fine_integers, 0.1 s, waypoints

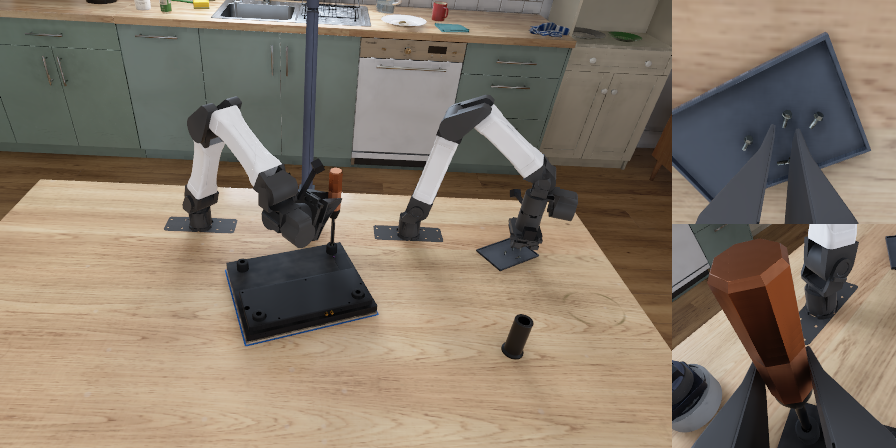R 194 73 199, -65 66 -37, 71 70 0, 31. L 123 592 26, 0 0 -100, 16 99 0, 14. Camera 1206 48 850, -81 3 -58, 0 100 5
19350,7337,19916,-7630,-18370,-5195,3139,12336,59157,2606,2588,31303,69,1402

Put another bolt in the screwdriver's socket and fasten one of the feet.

19327,7319,19558,-7598,-18385,-5207,2147,12355,59191,2697,2601,31301,70,1383
